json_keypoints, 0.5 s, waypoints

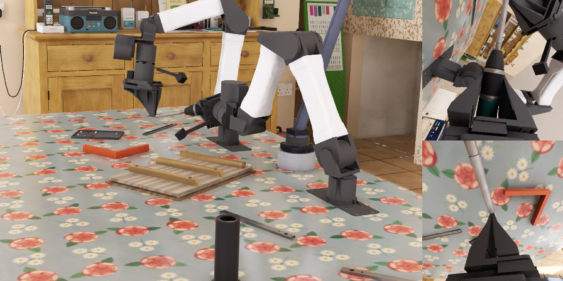R 290 -325 103, 12 3 -99, 74 67 11, 1. L 188 -217 128, -19 -98 4, 31 -3 95, 34. Camera 938 1542 473, -40 -89 -22, -92 40 2
{"right": {"points": [276.3, -328.8, 221.8, 282.3, -332.2, 101.6, 298.1, -317.9, 103.9]}, "left": {"points": [210.7, -99.2, 124.2, 196.1, -217.6, 154.3, 179.2, -216.2, 102.7]}}

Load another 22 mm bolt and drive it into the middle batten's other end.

{"right": {"points": [279.6, -329.6, 224.1, 282.6, -331.9, 103.8, 297.8, -318.2, 105.6]}, "left": {"points": [210.7, -99.2, 125.8, 194.5, -217.4, 151.7, 180.8, -216.4, 109.3]}}
